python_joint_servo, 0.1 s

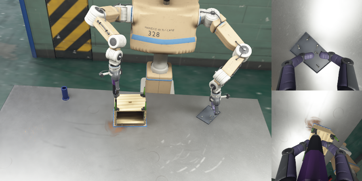R joints 117 26 -125 88 -67 24 -52, 447 -273 284, 0 1 -100, -93 -36 -1, 26, tips 0 -25 146, 0 17 146. L joints 65 41 -93 88 -75 -23 -38, 352 349 50, -2 14 -99, 99 11 0, 12, tips 0 15 130, 0 -14 131. Torso joints 580. Base. Camera 1726 -138 1416, -75 -1 -66, -4 100 3
right.servo_j([2.046, 0.460, -2.188, 1.535, -1.175, 0.426, -0.907])
right.gripper.move(0.026)
right.move_thumb(0.000, -0.025, 0.146)
right.move_index(0.000, 0.017, 0.146)
left.servo_j([1.132, 0.717, -1.626, 1.529, -1.312, -0.407, -0.655])
left.gripper.move(0.012)
left.move_thumb(0.000, 0.015, 0.130)
left.move_index(0.000, -0.014, 0.131)
torso.move(0.580)
base.move(0.000, 0.000, 0.000)

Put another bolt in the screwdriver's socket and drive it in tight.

right.servo_j([2.047, 0.461, -2.188, 1.535, -1.176, 0.426, -0.908])
right.gripper.move(0.011)
right.move_thumb(0.000, 0.002, 0.134)
right.move_index(0.000, -0.020, 0.124)
left.gripper.move(0.013)
left.move_index(0.000, -0.015, 0.131)
